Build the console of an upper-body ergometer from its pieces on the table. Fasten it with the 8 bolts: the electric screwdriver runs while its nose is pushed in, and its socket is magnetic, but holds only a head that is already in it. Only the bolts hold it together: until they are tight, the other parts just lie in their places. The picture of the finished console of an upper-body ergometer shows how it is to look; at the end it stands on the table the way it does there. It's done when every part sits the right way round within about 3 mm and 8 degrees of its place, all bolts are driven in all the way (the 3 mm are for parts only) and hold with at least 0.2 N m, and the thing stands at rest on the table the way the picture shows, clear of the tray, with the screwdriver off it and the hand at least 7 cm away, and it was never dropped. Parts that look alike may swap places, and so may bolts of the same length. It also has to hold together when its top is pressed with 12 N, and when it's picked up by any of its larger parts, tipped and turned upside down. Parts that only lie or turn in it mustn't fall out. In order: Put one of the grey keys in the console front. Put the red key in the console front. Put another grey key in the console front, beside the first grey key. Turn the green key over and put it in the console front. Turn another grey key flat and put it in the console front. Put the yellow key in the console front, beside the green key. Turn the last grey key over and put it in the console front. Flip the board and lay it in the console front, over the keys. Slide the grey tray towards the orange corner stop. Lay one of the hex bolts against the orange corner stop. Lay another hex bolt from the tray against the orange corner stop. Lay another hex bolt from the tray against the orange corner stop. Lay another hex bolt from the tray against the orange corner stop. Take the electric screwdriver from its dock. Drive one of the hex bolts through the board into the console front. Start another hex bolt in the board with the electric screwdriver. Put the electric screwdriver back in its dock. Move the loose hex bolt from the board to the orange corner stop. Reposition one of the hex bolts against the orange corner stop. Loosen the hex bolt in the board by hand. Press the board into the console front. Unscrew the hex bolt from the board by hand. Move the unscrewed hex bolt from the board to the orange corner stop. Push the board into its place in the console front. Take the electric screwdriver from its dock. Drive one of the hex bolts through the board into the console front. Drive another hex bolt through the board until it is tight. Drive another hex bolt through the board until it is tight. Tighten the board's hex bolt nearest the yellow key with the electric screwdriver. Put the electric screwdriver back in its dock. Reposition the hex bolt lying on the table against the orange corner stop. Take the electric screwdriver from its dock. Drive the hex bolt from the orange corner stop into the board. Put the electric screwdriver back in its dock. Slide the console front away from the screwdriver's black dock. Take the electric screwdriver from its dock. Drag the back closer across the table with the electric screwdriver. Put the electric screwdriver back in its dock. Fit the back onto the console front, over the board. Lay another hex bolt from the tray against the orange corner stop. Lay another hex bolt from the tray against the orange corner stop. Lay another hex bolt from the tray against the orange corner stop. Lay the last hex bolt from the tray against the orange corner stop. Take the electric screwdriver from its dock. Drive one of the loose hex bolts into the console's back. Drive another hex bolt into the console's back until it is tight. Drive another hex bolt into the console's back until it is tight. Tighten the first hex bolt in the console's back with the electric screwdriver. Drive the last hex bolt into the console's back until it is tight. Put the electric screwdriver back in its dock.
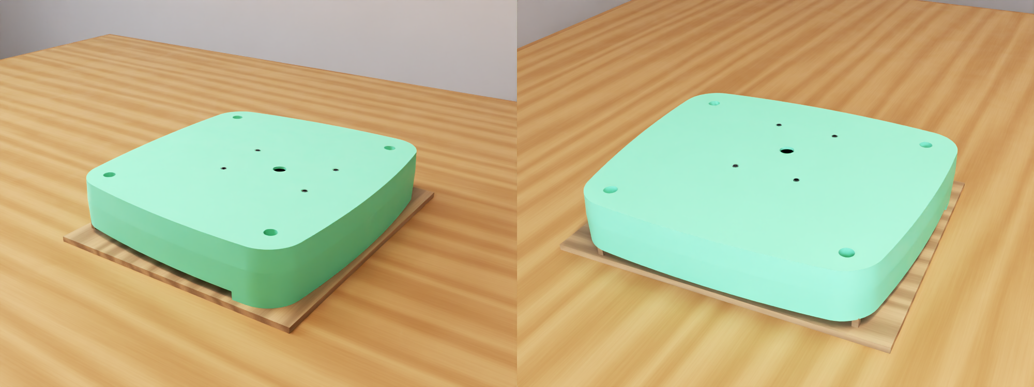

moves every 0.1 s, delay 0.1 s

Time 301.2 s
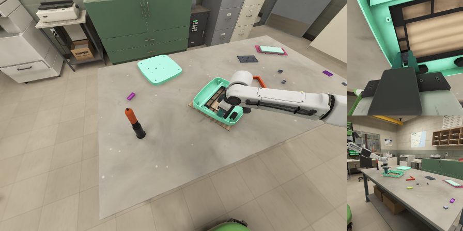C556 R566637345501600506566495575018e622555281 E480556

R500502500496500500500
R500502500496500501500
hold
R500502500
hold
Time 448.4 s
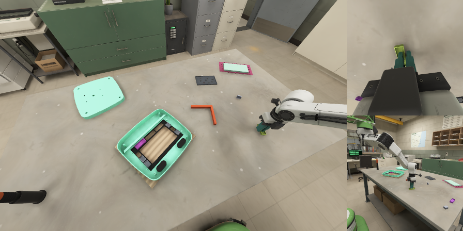C556 R612646321500600500400499508010e634536255 E480556

hold
hold
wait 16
R500499500
R500489500
R499477500
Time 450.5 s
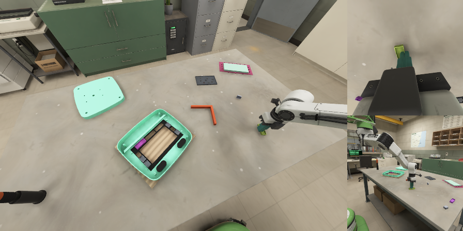C556 R612646320499600500400499508000e634535254 E480556

R489470499500507499500
R476470499499517499500e500481503
R464477499500526499500
R458487497500532499500
R455491495500534500500
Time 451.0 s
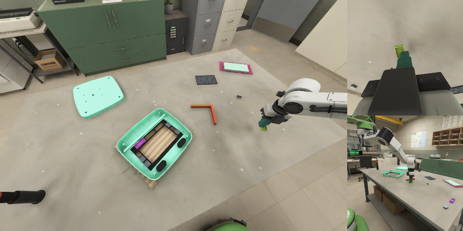C556 R601631320501600500406501534000e634528255 E480556

R454493494500535500500
R454492495500535499500
R454493497500535499500
R454494498500535499500
R453495497500535499500
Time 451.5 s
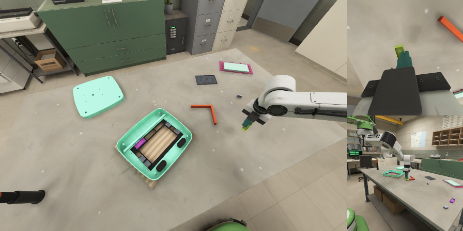C556 R586626321502600500438502579000e638532264 E480556

R452496496500535499500e483518524
R452498497501535499500
R452500497501535498500
R452500497501535498500
R453500497501535499500
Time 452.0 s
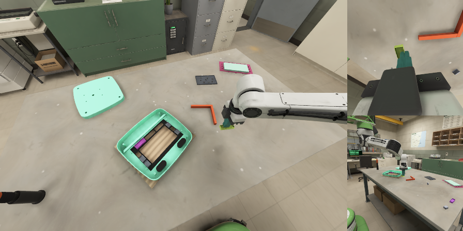C556 R552626317504600498503501600000e619547276 E480556

R454501496501535499500
R454502495501535499500
R453501495502535498500
R453500496502535498500
R453500496502535498500e460521518
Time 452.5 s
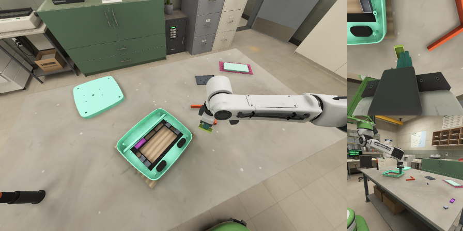C556 R528627315506600498562498579000e603561287 E480556

R453500496502535498500
R453501496503535498500
R454504496503535498500
R455505497503535499500e457518510
R454506497502535499500e457504515
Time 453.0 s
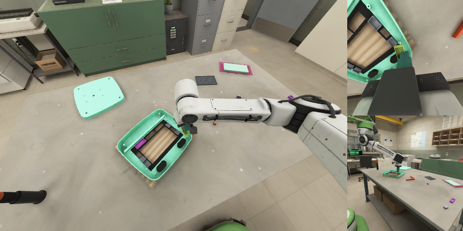C556 R504629313508600497596493527000e580573294 E480556

R453506497503534498500e455501515
R453507497503534498500
R454509497503535499500e454514501
R455510498503534499500
R456510499503532498500
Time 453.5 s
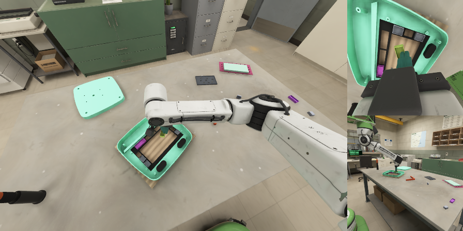C556 R482632312509599496595490471000e561575298 E480556

R464509498503527498500
R474506499502519499500e474503497
R486503500502511500500
hold
hold
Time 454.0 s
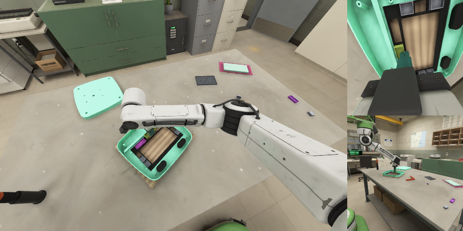C556 R466636312511599495575489435000e543579297 E480556

hold
hold
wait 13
R500501499499500500500
R500503499499500499500
R499505498499500498500
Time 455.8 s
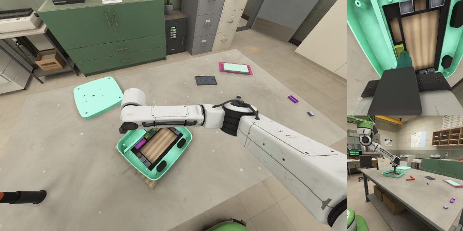C556 R465637312510599495575489434000e543579296 E480556

R500506498498500497500
R500506498
R500505499499500498500
R500505498
R500504499499500499500
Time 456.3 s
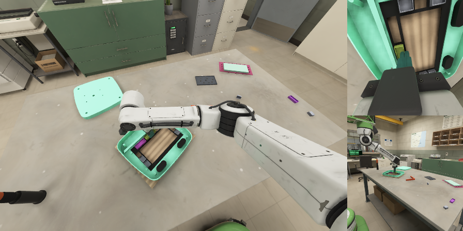C556 R465640311514599493574484435000e541579296 E480556

R500503499
R500502500
R500503499
R500503500
R500500500
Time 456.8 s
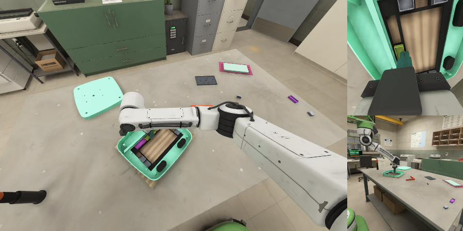C556 R465642311515599492574483435000e540580295 E480556

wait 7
R499500500
R498500499
R497500499
hold
R497500499
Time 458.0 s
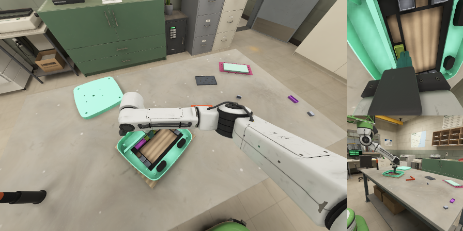C556 R465642311515599492574483435000e539580295 E480556

R496500499501500501500
R497501499501500502500
R498501499501500503500
R499502498501500504500
R500502498501500504500
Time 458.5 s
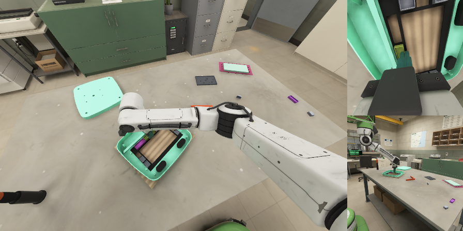C556 R464642311514599493574485435000e540580295 E480556

R500502498501500504500
R500502498501500504500
R500502498501500504500
R501502498501500504500
R501502498501499503500
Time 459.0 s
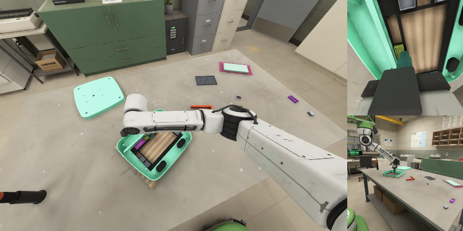C556 R465642311506600496575493434000e545583294 E480556

R501502498501499503500
hold
hold
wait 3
R500501498499500500514
R500501498499500500508
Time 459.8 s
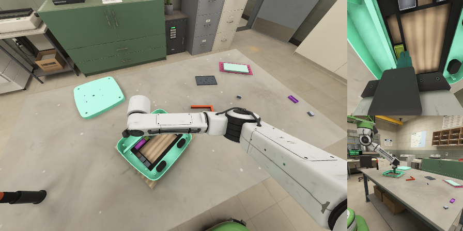C556 R465643310502600498575497434000e547584293 E480556

hold
hold
hold
R501501500
hold
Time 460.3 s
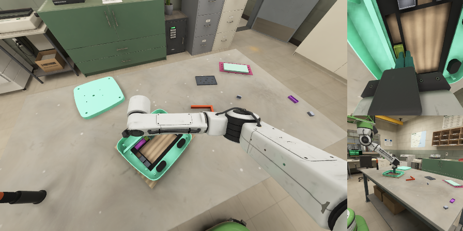C556 R465643310502600497575497434006e547584293 E480556

hold
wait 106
R501492500
R501481500500500499540
R510473505501493499500e508486510
R523472511502484498500
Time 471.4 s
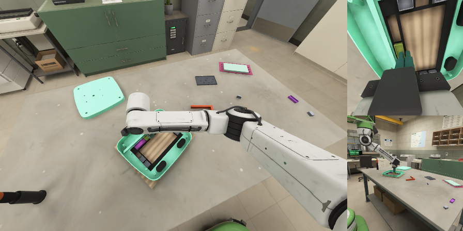C556 R466637311503600498578496437006e548582295 E480556

R536479517502476497500
R542490520503470496500e534481510
R545496522503468495500
R545497522503467495500
R545496522502467495500e537477504
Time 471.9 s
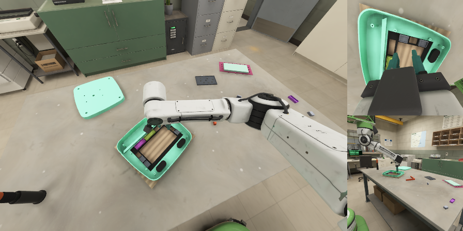C556 R485631320508599506597493477041e562574299 E480556

R546497523502467494500
R547497523502467493500
R546498522501467493500e535473499
R546498522501468492500
R545498521501468491500
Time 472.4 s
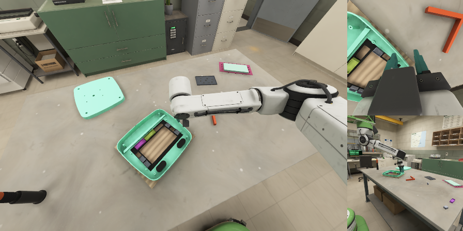C556 R511630332514598517589481540046e585559299 E480556

R545499521501467491500e529472496
R546499523501467491500
R546499523500468490500
R545499523500469489500
R546499523500469488500e519471494
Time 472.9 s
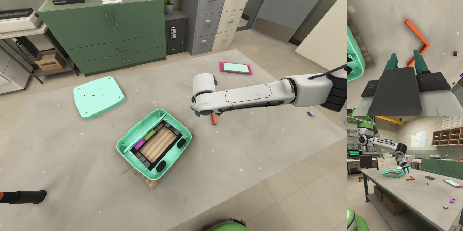C556 R533629342517595526553469579046e596547296 E480556

R547498522499469487500
R547498523499469487500
R547500524499469487500e513476493
R547501524499469486500e512481492
R545502523499470485500e516497488
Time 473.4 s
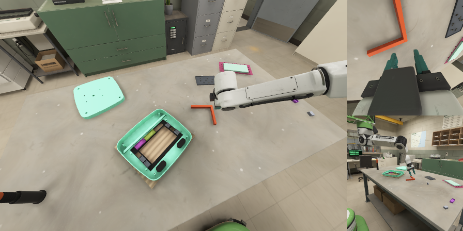C556 R560629356522590537489465593046e606531292 E480556

R545504522498470485500e518509484
R545505521498471484500e518513483
R545502522498471483500e516514483
R545508521497471483500e515522482
R545505522498472483500e514521482
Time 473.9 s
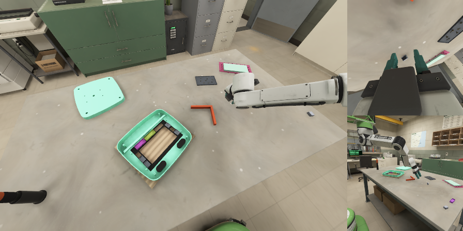C556 R581632366526586544440478577046e613537285 E480556

R544505521498473483500e511516486
R536504518498477486500e508512489
R526502513499483490500e505511491
R514501507500490494500
R506501503500496497500
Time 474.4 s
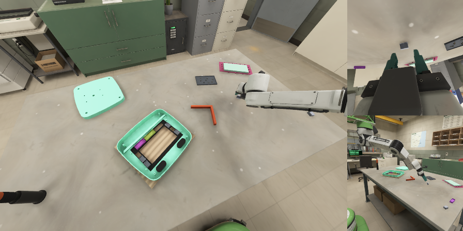C556 R600633375527581552411499546046e618544278 E480556

hold
hold
hold
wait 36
R500503500500500500491
R501510503
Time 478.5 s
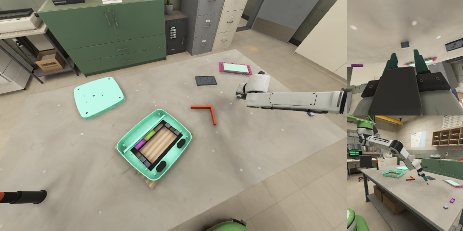C556 R600634375527581552411500546046e618545278 E480556

R502516505
R502518507
R501516506e493517502
R500513505
R501511503e497516497
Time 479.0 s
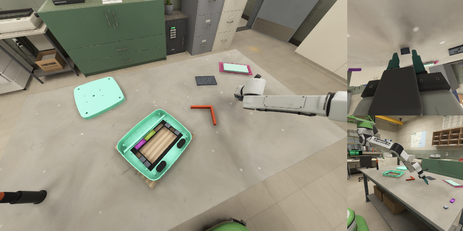C556 R601642378527581552411500546037e615551280 E480556

R502509503
R502507502e498513496
R501502502
hold
hold
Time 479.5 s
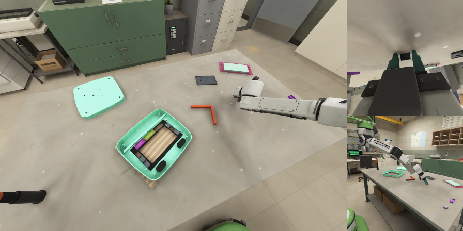C556 R601645379527581552411500546037e613557279 E480556

hold
R500500500500499500479
hold
hold
hold
hold
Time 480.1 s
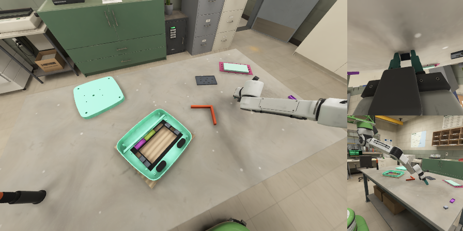C556 R601645379527581552411500545027e613556279 E480556

hold
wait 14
R500499500500501501500
R500491500500502503500
R499483499500504505500
R497484496500508512500
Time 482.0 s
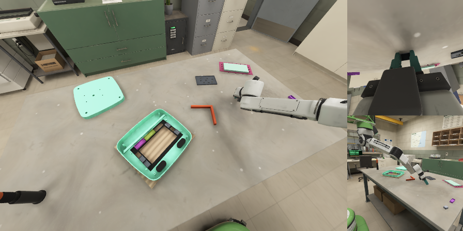C556 R601644379526581552411498546026e614556279 E480556

R494491493500513518500
R494495492500516522500
R492496492500516523500
R493497492499516522500
R492497492498516522500
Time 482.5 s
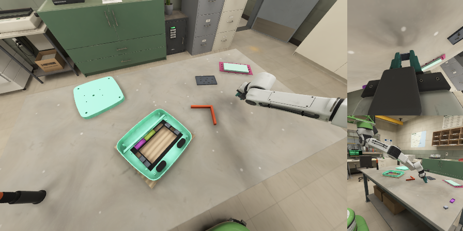C556 R599639376511587548428473564026e619555273 E480556

R492498493497516522500
R494498492496517522500
R493499492494517521500
R493499492493517521500e502503494
R492500492493517520500
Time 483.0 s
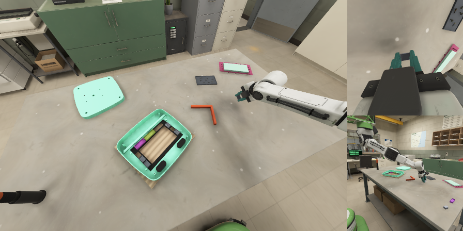C556 R594638372487590543470456584026e621559267 E480556

R493501491492517520500
R493502491490516520500
R494502492489516520500
R494503492489516519500
R493504492488516518500e497506500
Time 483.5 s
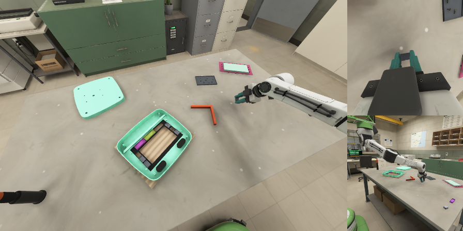C556 R591639368467588535512467594026e621563265 E480556

R493504491487516518500
R493504492487516518500
R495504493489513515500
R495504495491509511500
R498506497495505506500
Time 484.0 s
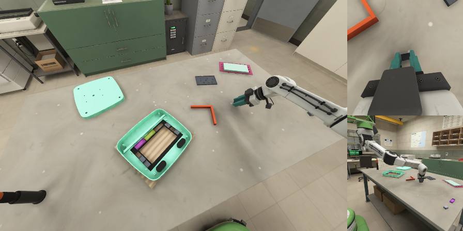C556 R588641364450582529541493591026e619567265 E480556

R500508498
R500506499
R500502500500500500500
hold
hold
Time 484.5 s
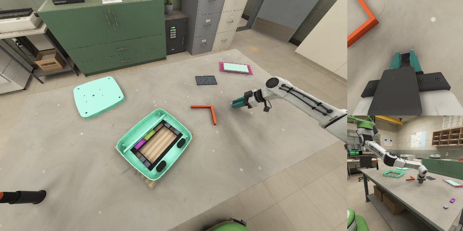C556 R587644363447580527546500589026e617569266 E480556

hold
R500500500
R500502500
R500504500
R500505500
R500500500
hold
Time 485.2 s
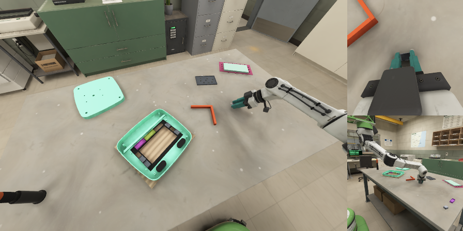C555 R593641370447580527545500589026e623565273 E480556

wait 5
R500500500500500500515
R500500500500500500511
hold
hold
hold
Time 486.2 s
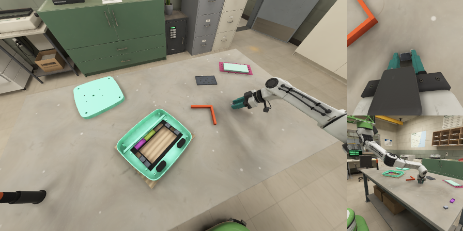C556 R587645363447580527546500589041e617569266 E480556

hold
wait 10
R500499499500500500507
R501493498
R504483497501498498500
R504482498503492494500
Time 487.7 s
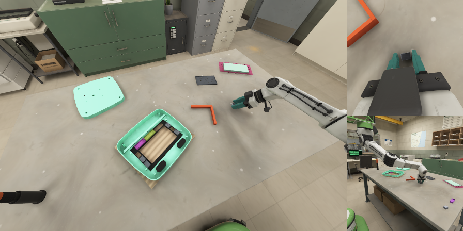C556 R588641363448581527545499589041e619568265 E480556

R502489499505483489500
R499495500507477485500
R500496501508475484500e500484512
R500498501507474484500
R499498502506474484500
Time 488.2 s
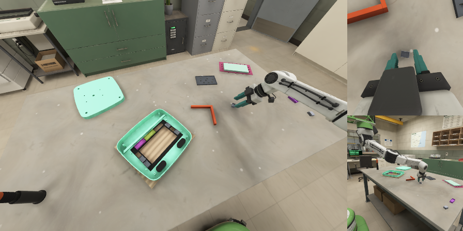C556 R589638363458589520511482598044e619563268 E480556

R499497501505474485500
R500496500504474486500
R501497500503473486500e495485515
R500497501502473486500
R500497501501472487500
